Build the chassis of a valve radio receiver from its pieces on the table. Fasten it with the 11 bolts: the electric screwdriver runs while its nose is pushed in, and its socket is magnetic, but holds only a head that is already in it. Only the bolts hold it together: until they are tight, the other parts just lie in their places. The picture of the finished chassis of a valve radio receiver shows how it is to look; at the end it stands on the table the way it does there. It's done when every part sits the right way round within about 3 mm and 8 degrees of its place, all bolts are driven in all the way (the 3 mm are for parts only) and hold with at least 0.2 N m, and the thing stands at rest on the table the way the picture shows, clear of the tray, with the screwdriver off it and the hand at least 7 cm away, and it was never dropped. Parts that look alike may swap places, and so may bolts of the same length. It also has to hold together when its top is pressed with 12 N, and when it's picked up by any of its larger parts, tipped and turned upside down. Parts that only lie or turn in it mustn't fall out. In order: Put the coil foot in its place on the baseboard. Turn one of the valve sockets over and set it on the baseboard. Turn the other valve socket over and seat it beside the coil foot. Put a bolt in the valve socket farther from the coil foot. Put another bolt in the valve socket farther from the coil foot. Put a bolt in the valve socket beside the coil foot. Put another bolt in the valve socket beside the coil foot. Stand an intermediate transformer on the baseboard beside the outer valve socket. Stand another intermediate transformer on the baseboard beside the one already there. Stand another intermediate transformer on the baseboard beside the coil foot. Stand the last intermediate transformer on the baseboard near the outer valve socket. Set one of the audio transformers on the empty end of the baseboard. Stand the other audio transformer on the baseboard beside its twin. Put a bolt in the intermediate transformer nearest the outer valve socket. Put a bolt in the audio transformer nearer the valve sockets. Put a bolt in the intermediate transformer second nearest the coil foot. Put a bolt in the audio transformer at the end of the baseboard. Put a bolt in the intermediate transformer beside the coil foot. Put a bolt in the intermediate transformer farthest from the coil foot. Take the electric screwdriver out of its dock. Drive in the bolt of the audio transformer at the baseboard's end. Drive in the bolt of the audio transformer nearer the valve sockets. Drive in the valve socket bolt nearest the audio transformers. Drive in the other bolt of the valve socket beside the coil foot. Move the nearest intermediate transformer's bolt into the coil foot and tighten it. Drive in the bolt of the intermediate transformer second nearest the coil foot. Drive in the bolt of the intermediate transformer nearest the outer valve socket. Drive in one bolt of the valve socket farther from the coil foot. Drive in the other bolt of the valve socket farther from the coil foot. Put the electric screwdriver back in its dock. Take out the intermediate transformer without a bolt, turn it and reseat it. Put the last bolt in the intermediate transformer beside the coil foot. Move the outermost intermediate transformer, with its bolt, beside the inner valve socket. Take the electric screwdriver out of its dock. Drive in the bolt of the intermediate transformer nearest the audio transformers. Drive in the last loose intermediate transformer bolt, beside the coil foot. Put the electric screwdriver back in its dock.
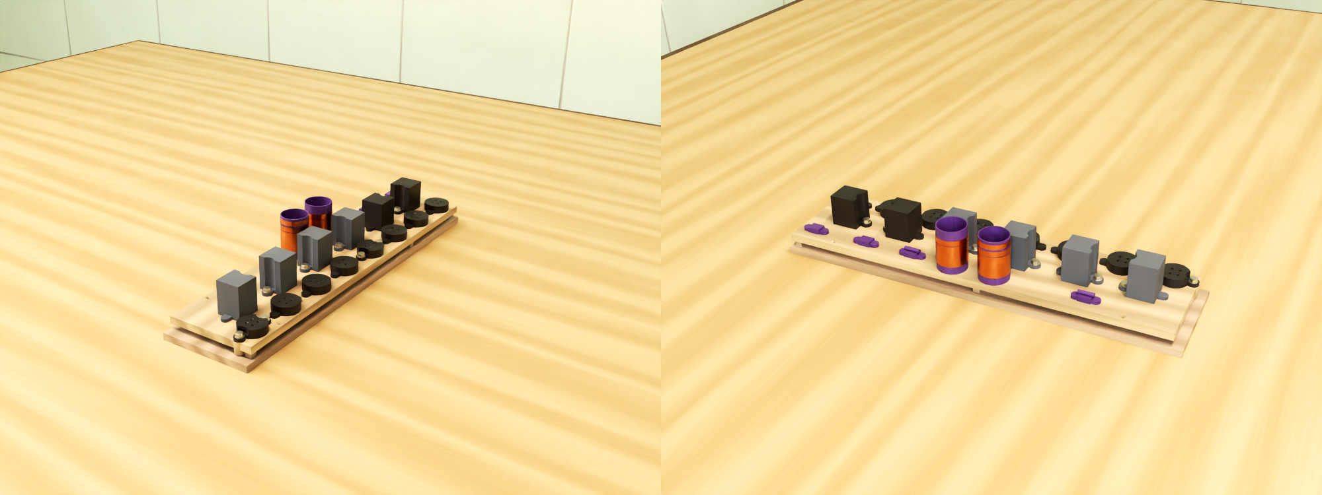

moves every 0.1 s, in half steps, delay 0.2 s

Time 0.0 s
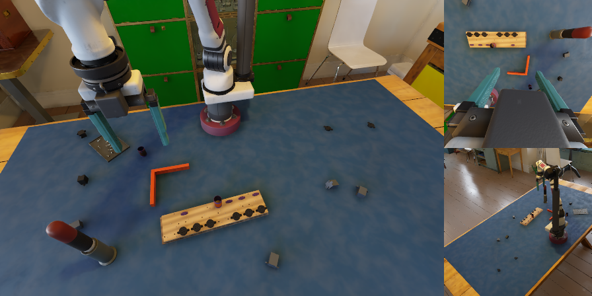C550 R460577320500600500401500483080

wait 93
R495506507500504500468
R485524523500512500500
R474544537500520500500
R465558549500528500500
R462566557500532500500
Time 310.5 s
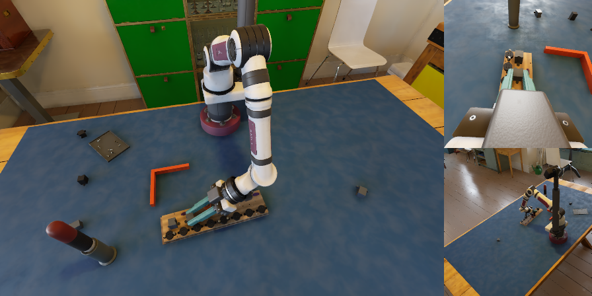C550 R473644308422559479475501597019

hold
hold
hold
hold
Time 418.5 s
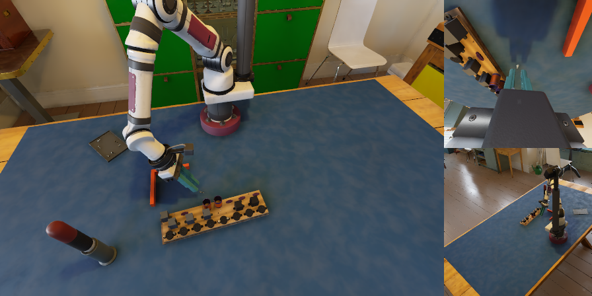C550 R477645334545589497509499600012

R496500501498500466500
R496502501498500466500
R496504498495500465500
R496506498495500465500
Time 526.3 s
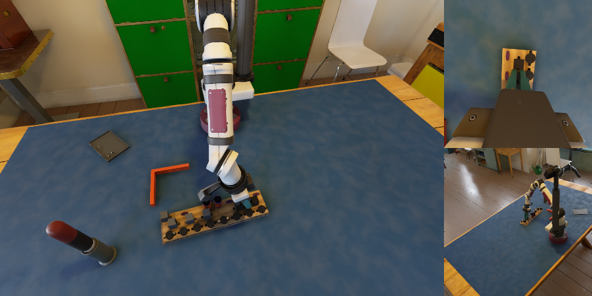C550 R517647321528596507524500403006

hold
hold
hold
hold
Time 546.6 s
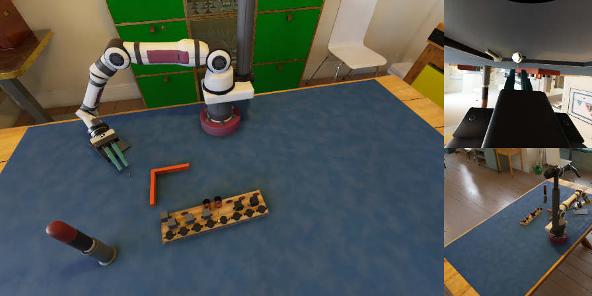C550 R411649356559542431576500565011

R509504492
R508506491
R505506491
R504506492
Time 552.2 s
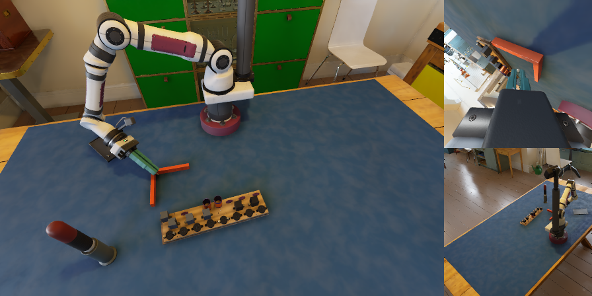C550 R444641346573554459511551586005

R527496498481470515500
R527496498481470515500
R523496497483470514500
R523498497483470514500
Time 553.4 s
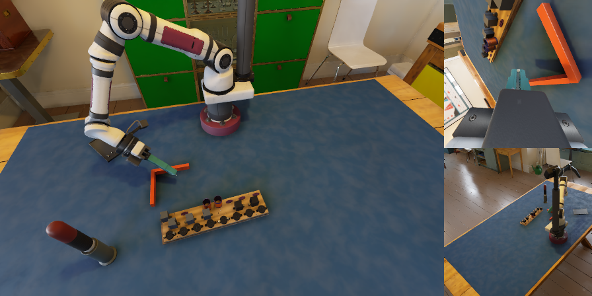C550 R460639344572568485442570540005

R514498491480470511500
R515498490483470511500
R514498491482470510500
R512498490480470511500
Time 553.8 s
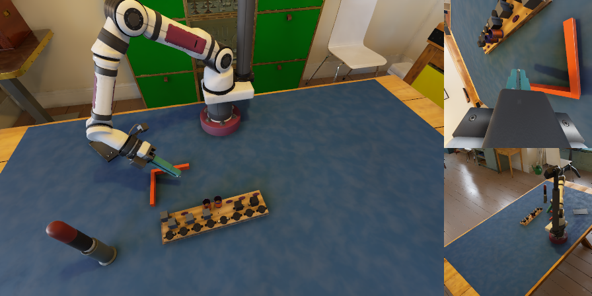C550 R464639342568572491429569515005

R512500490480470511500
R510500490482468510500
R508498488482468510500
R510498487482470510500
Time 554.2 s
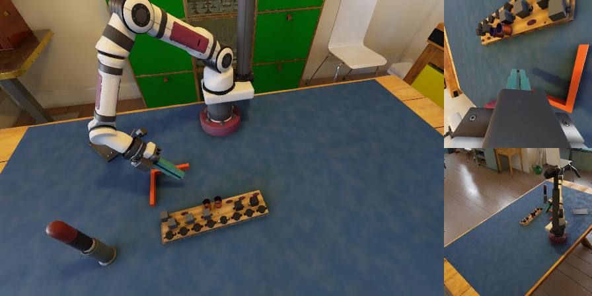C550 R466638340564576495423564492005

R513498487482470510500
R511500485481468508500
R509500485481468508500
R507500484482468510500
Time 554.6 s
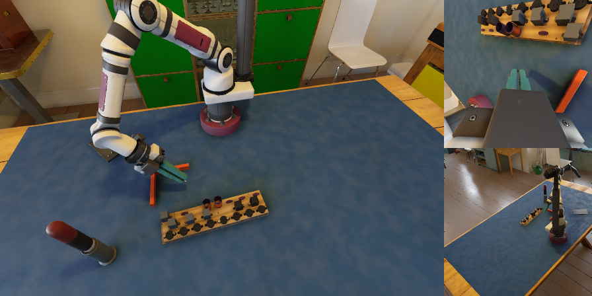C550 R468638338559581499424555466005

R507500484484468508500
R509500482482468507500
R509500482482468507500
R509500480481468508500
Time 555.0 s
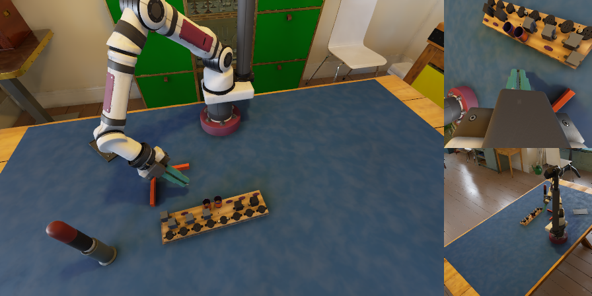C550 R470638334554584502432545441005

R509500480481468508500
R508498478484468508500
R509498477484468508500
R511500475482468507500
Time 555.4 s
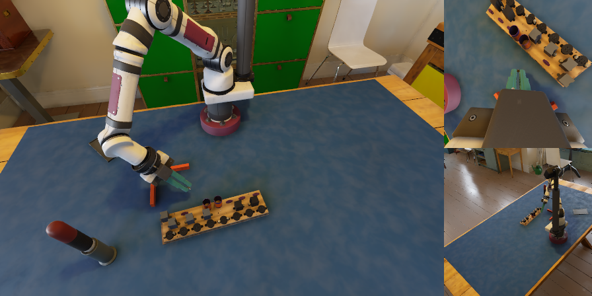C550 R472638330547588503450530419005

R511500475482468507500
R511502475485468507500
R511502475485468507500
R512502474482468507500
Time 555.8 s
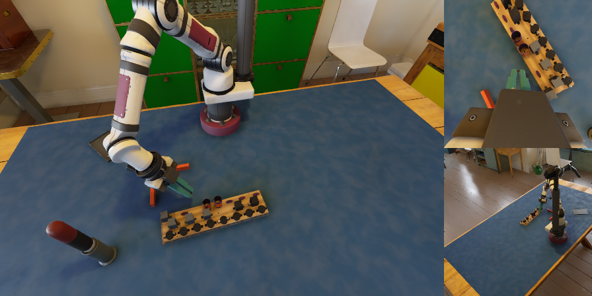C550 R474638325542591503467519407005

R513502471482466507500
R511502470485466507500
R511502470485468507500
R513504471484468506500
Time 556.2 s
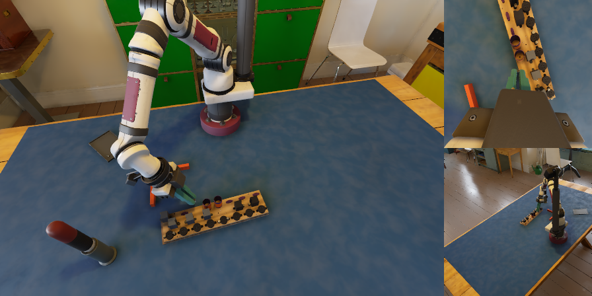C550 R477639320536593502491506401005

R513508471484468506500
R512512474488472505500
R512516480491478505500
R507524489494488502500
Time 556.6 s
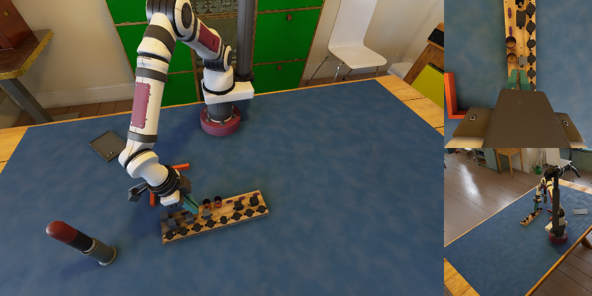C550 R479640313531595501516495401005

R502524496
R500514500500500500500
hold
hold
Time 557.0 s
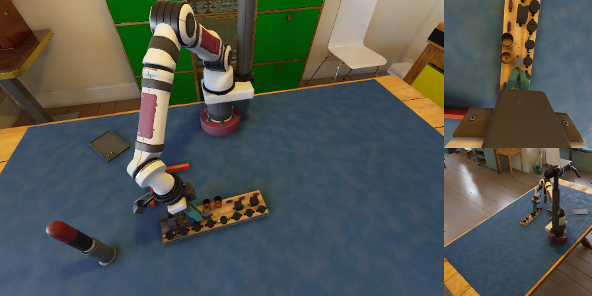C550 R481645310530596500526492404005

R500500500
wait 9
R500502503
R501502504
R503502503
hold
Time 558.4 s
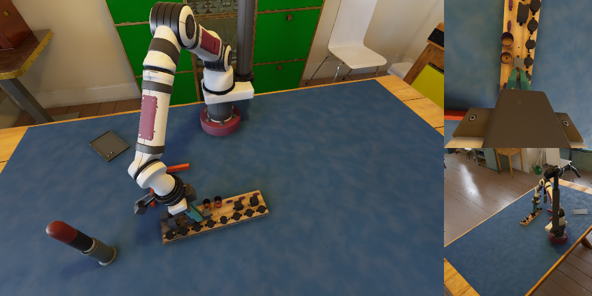C550 R481645311529596500526492404005

hold
hold
R500502500
hold
R500502500
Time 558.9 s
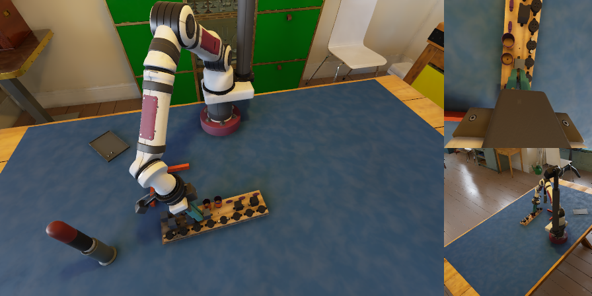C550 R481645311529596500526492404005

hold
R500502500
R500504500
R500504500
R500504500
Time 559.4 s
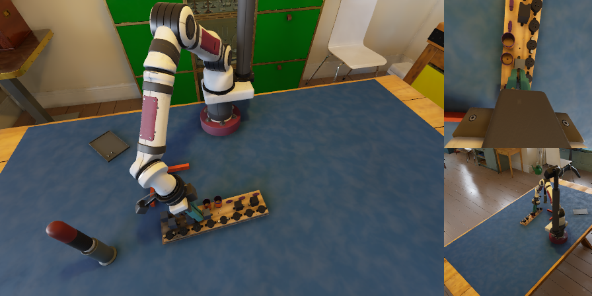C550 R481646311529596500526492404005

hold
hold
hold
hold
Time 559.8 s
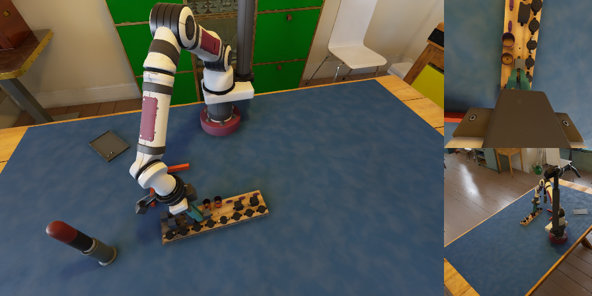C550 R481646311530596500526492404005

hold
hold
R500500500
R500496500
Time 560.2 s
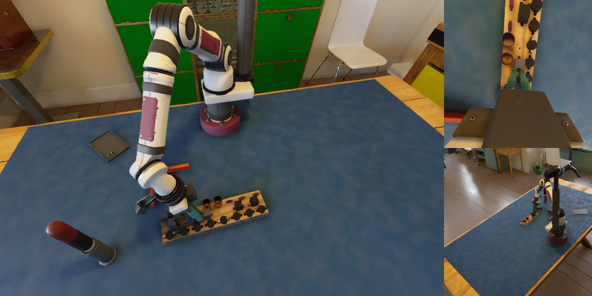C550 R481646311530596500526492404005

R501496502
R501500502
R501504502
R501506502
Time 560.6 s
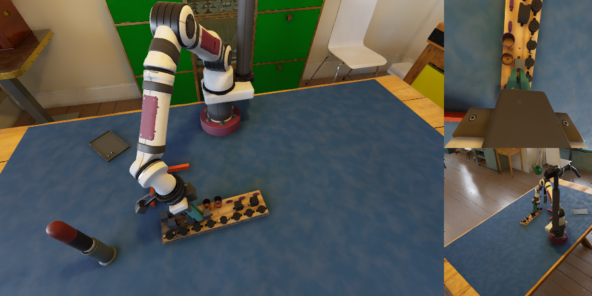C550 R481646311529596500526492404005

R500506500
hold
R500506500
hold
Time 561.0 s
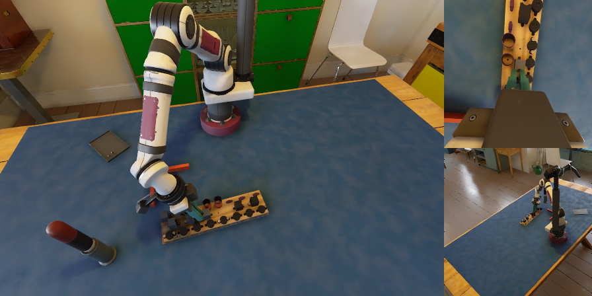C550 R481646312530595500526492404005

hold
hold
hold
R500504500
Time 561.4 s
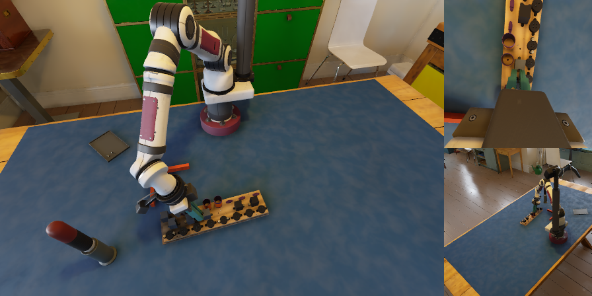C550 R481646312530595500526492404005

R500500500
R499496498
hold
hold
R500504500
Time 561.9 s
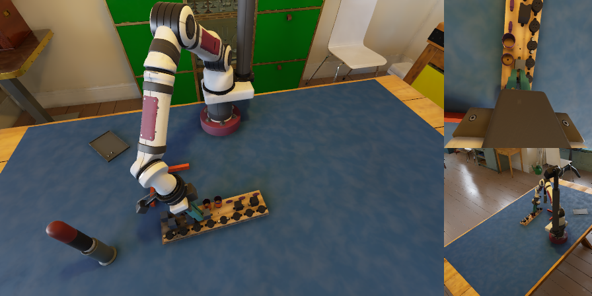C550 R481646311529596500526492404005

hold
R500504500
R500504500
hold
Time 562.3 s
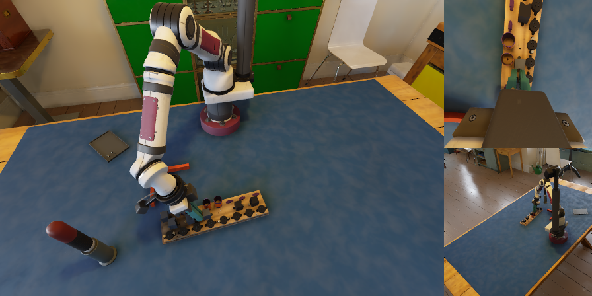C550 R481646311529596500526492404005

hold
hold
hold
hold
R500500500
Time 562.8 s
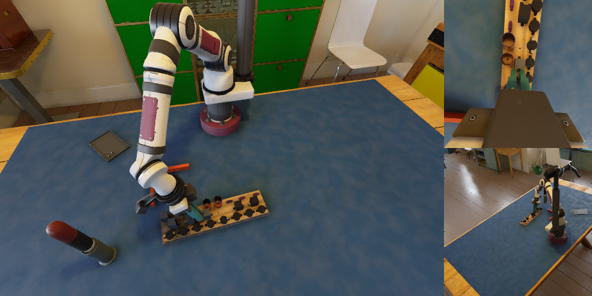C550 R481646311530596500526492404005

R500496500
hold
hold
R502502499
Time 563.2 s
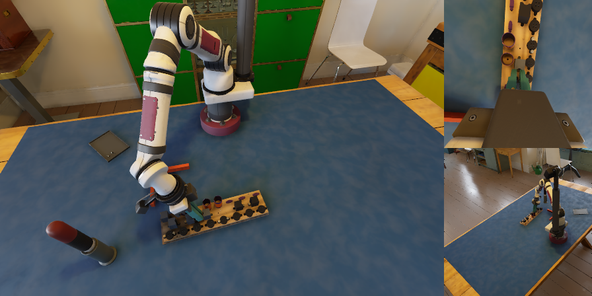C550 R481646311529596500526492404005

R500504500
R500504500
R500504500
hold
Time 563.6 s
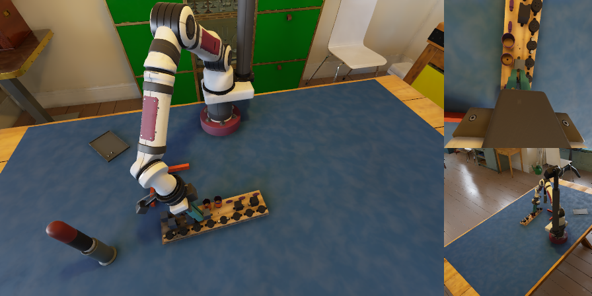C550 R481646311529596500526492404005

hold
hold
hold
hold
hold
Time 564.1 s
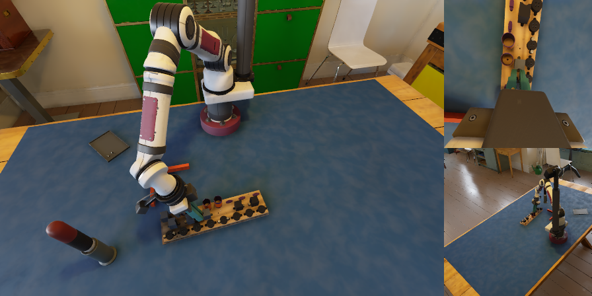C550 R481646311530596500526492404005

R500500500
R500496500
R498496501
hold
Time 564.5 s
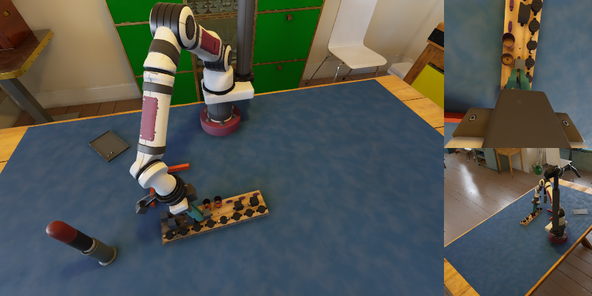C550 R481646311529596500526492404005

R498502501
R500504500
R500506500
hold
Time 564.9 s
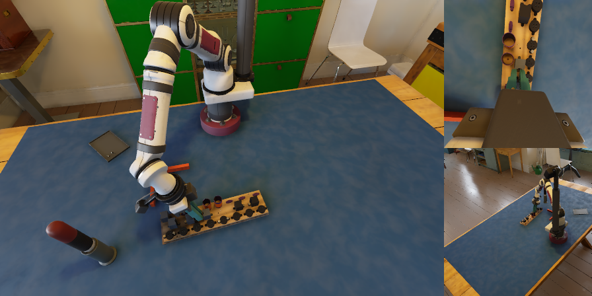C550 R481646312529596500526492404005

hold
hold
hold
hold
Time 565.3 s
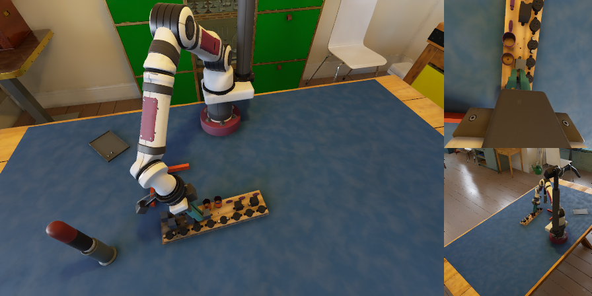C550 R481647312529596500526492404005

hold
hold
hold
hold
hold
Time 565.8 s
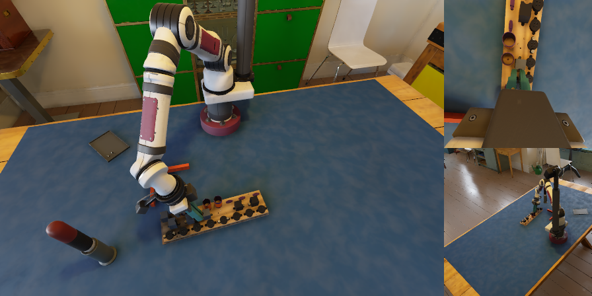C550 R481647312529596500526492404005

hold
hold
hold
hold
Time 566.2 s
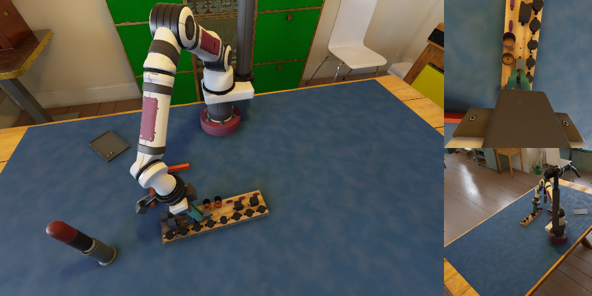C550 R481647312529596500526492404005

hold
hold
hold
hold
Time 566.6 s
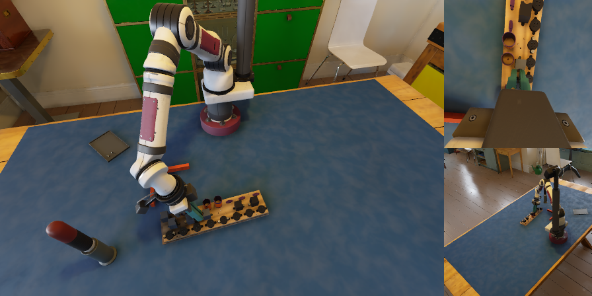C550 R481647312529596500526492404005

hold
hold
hold
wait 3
R500498500500500500514
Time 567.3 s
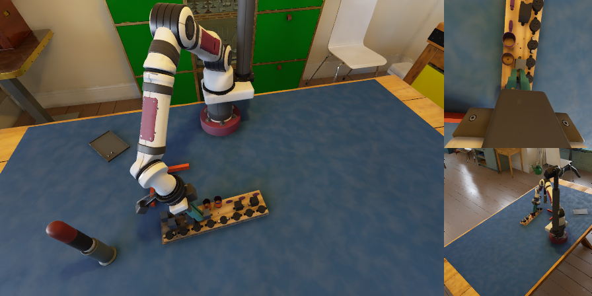C550 R481647312529596500526492404005

R500498500500500500504
hold
hold
R498492501
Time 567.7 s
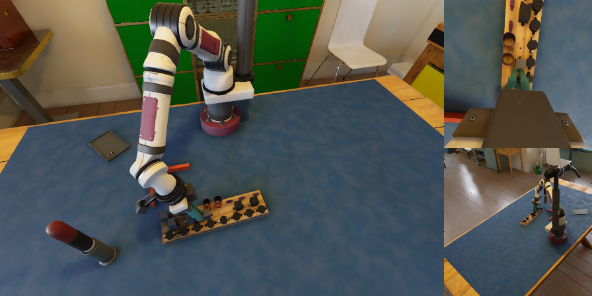C550 R481646312529596500526492404007

R496468501
R484454503501508502500
R455464506504520502500
R428480510505530503510
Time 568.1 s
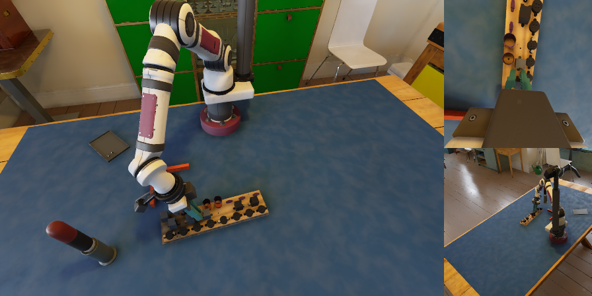C550 R481643312529596500526492404009

R417490516507536505500
R415494523507538505500
R417496525505538506500
R419498528505536506500
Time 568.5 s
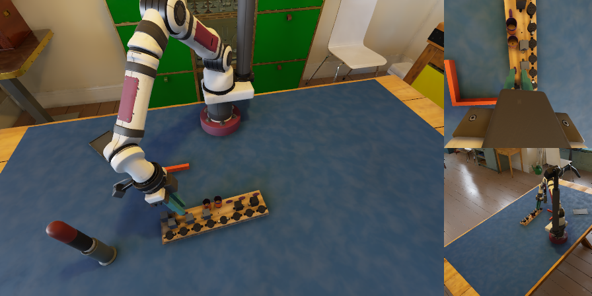C550 R468638314527596497506495400019

R419502531508536506500
R418504536508538506500
R422502541506538508500
R425500544505538506500
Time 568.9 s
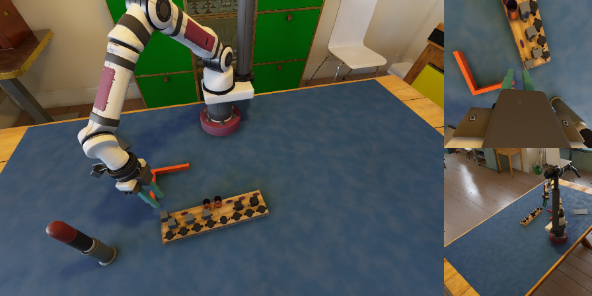C550 R448637321522597494475500403019

R426502545507536505500
R426504548508536506500
R430504550506538508500
R432504553506538508500
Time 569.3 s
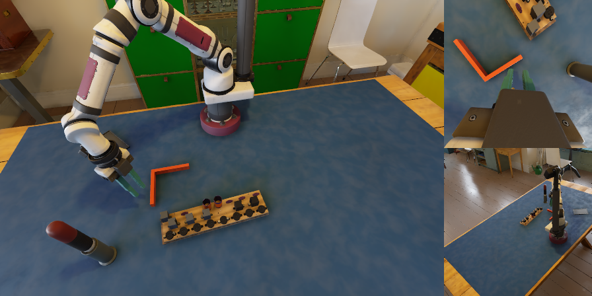C550 R434637329518598493453502412019

R433506558508536506500
R435510559508536506500
R434510562507538505500
R438510566507538505500
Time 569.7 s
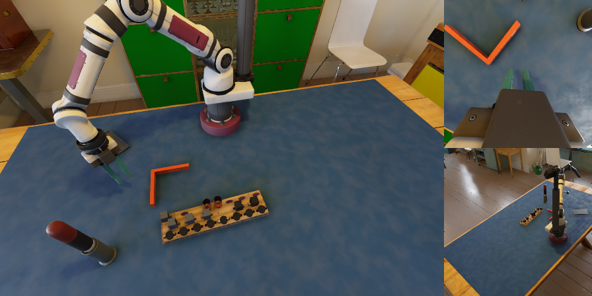C550 R419638340512599493430503428019

R442510571508538506500
R446510573508536506500
R449512576508536506500
R453516578508538506500
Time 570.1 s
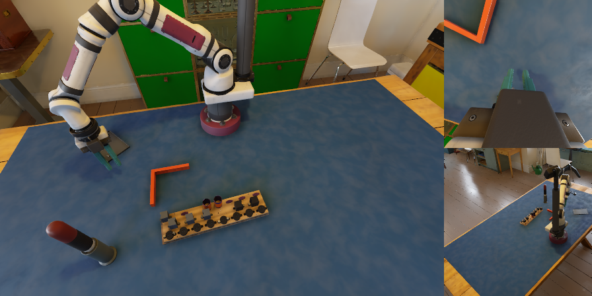C550 R406640354507600495413504451019

R458520578507538505500
R466524569507532505500
R477530550505522506500
R487530529504514505500
